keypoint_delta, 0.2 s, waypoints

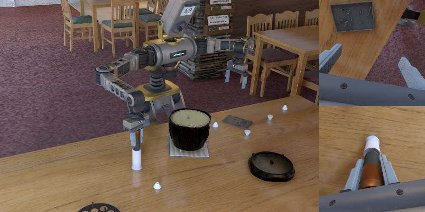R -80 852 1395, 1 100 0, -69 1 -72, 31. L 447 783 1934, 0 100 -1, -62 0 79, 110. Base. Camera 991, 1 44 90, 100 -2 0

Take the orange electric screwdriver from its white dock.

R500500500478501477520501521 L500501499 B500500500
